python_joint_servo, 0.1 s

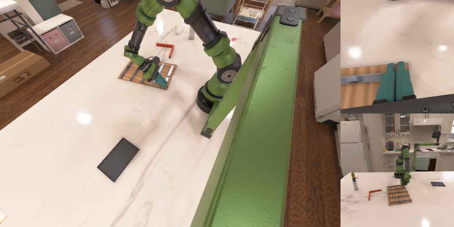R joints -18 41 -9 105 -26 91 -35, 272 37 29, -65 -18 -74, -27 96 0, 6. Camera 12 442 530, 24 -44 -87, -88 -48 0
arm.servo_j([-0.306, 0.721, -0.156, 1.836, -0.446, 1.581, -0.608])
arm.gripper.move(0.006)

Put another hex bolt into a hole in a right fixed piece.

arm.servo_j([-0.307, 0.717, -0.156, 1.839, -0.448, 1.583, -0.608])
arm.gripper.move(0.005)
